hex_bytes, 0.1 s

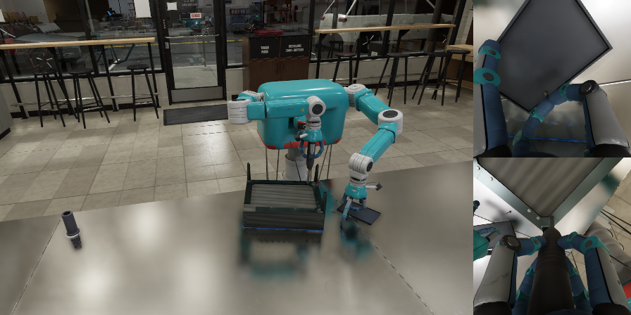R 292 575 1147, 1 100 1, 14 -1 99, 25, tips 0 -19 122, 18 0 122, 0 20 122, -19 0 122. L 453 766 1026, 0 100 0, 72 0 -70, 0, tips 0 5 111, 78 0 121, 0 -6 111, -78 0 120. Base. Camera 793, -1 45 89, 100 3 0

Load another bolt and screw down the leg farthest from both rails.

800800800800800800EB58008007F4800800800800800800800800800800800800800800800FFF800800800800800800800800800800800800800800800
